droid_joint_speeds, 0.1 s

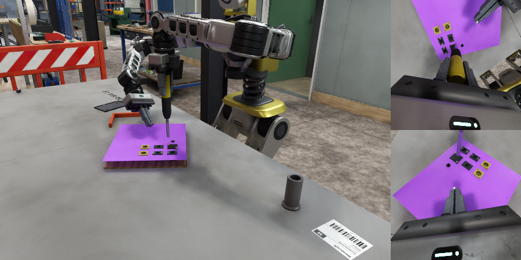R joints 74 45 -97 100 -63 41 -80, 416 -40 75, -6 74 -67, 93 29 24, 2. L joints 99 31 -87 105 -81 95 15, 405 85 228, 0 0 -100, -87 -50 0, 30. Torso joints 372. Base. Camera 836 921 485, -50 -77 -39, -84 55 0

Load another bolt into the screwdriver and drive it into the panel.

[-0.27, -0.36, 0.24, -0.26, 0.30, -0.06, -0.12, 1.00, 0.00, 0.00, 0.00, 0.00, 0.00, 0.00, 0.00, 0.81, 0.000, 0.000, 0.000, 0.00]
